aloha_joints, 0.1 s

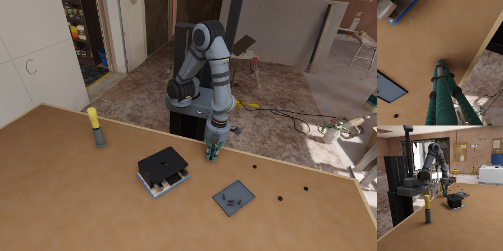R joints -4 -52 19 140 -7 25 81, 352 213 20, 0 0 -100, -50 -87 0, 16. Torso joints 641. Base. Camera 999 224 704, -76 -16 -63, -26 96 8
[-0.067, -0.916, 0.326, 2.443, -0.121, 0.434, 1.410, 0.12, 0.641, 0.000, 0.000, 0.000]

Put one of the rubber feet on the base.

[-0.068, -0.909, 0.241, 2.422, -0.146, 0.556, 1.367, 0.10, 0.641, 0.000, 0.000, 0.000]
